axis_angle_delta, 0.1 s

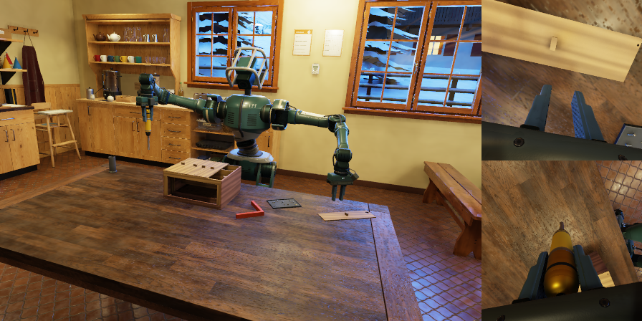R 400 -449 1112, 0 0 -100, -97 26 0, 31. L 396 581 829, 0 0 -100, 52 -86 0, 28. Base. Camera 1833 553 1369, -92 -29 -27, -32 95 5

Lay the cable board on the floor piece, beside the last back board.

right position: 0.0 0.1 0.1; rotation: -0.93 0.36 0.09 0.1; gripper: 0.0
left position: 0.0 0.1 -0.1; rotation: -0.90 0.44 0.01 0.1
base: 1.7 2.6 0.0
